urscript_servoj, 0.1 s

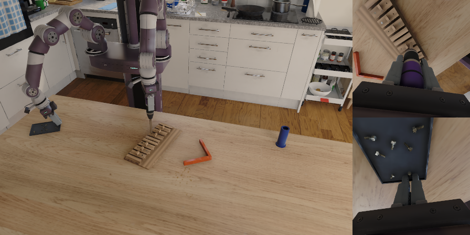R joints 21 45 52 55 15 46 -158, 412 -283 19, -20 27 -94, -82 -57 1, 8. L joints 8 12 35 103 1 29 112, 398 237 190, 1 0 -100, -86 -52 -1, 36. Torso joints 730. Base. Camera 1396 602 876, -79 -19 -58, -23 97 0
servoj([0.3723, 0.7867, 0.8997, 0.9618, 0.2558, 0.8046, -2.7563]) # right
rq_move(233) # right
servoj([0.1442, 0.2128, 0.6043, 1.8023, 0.0125, 0.5119, 1.9589]) # left
rq_move(158) # left
set_torso([0.730])
set_base([0.000, 0.000, 0.0000])

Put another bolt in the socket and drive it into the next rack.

servoj([0.3720, 0.7892, 0.8997, 0.9605, 0.2573, 0.8045, -2.7575]) # right
rq_move(230) # right
servoj([0.1471, 0.2087, 0.6028, 1.8049, 0.0171, 0.5159, 1.9521]) # left
rq_move(185) # left
set_base([0.000, 0.000, 0.0001])
